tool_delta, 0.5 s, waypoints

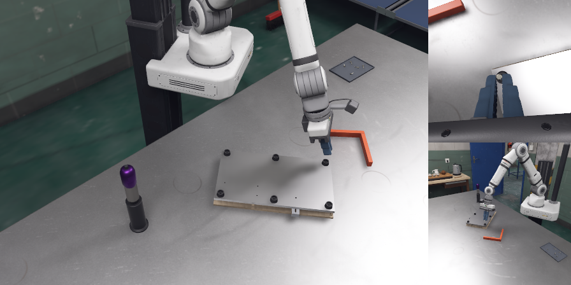R 312 804 784, 35 93 -10, -30 1 -95, 6. Base. Camera 1651, 0 71 71, 100 0 0

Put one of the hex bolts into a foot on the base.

R497504507500501500499 B500500500
